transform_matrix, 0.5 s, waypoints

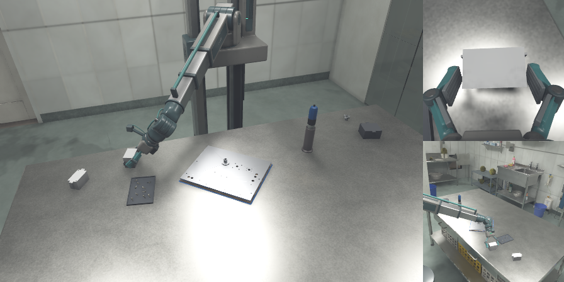R 563 -549 25, -24 -66 -71, -94 34 0, 86. Base. Camera 1682 -464 831, -80 19 -57, 25 97 -4
matrix: -0.247 -0.939 -0.237 0.563 -0.670 0.343 -0.658 -0.549 0.699 -0.004 -0.715 0.025; gripper: 0.086
base: 0.000 0.000 0.000

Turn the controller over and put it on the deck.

gripper: 0.054
